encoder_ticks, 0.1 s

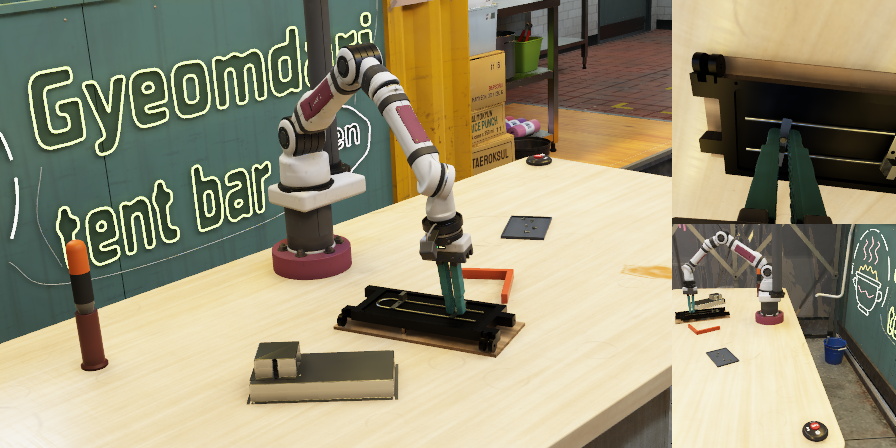R joints 12 50 84 -4 56 -142, 464 -65 51, 1 14 -99, -95 -30 -5, 8. Camera 1545 -1274 748, -72 63 -31, 67 74 -7
2187,2613,3000,2003,2690,431,8

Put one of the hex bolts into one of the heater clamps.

2187,2613,3000,2003,2690,431,9
